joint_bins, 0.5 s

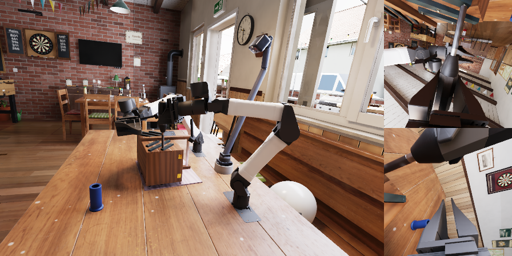R joints 31 39 69 -4 31 87, 450 131 262, -2 99 -12, 15 12 98, 15. L joints 31 -32 121 12 88 1, 363 114 299, 83 -52 -20, 53 85 -2, 34. Camera 474 923 483, -28 -93 -24, -96 27 7

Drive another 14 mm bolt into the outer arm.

115 128 128 136 136 108 76 128 128 129 128 128 128 77
